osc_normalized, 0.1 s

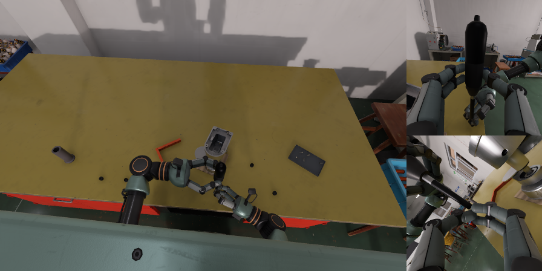R 321 -17 119, 46 88 9, 58 -22 -79, 0, tips 0 -5 129, 12 4 130, -12 4 130. L 323 -17 256, 0 -100 0, -100 0 0, 26, tips 0 21 145, 12 -22 146, -12 -22 147. Base. Camera 122 6 799, 54 5 -84, 10 -100 0

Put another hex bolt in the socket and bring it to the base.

[0.002, 0.001, -0.008, 0.000, 0.000, 0.000, 1.00, 0.000, 0.000, 0.000, 0.000, 0.000, 0.000, 0.000, 0.000, 0.000, 0.000, 0.000, 0.000, 0.000, 0.000, 0.000, 0.82, 0.000, 0.000, 0.000, 0.000, 0.000, 0.000, 0.000, 0.000, 0.000, 0.000, 0.000, 0.000]
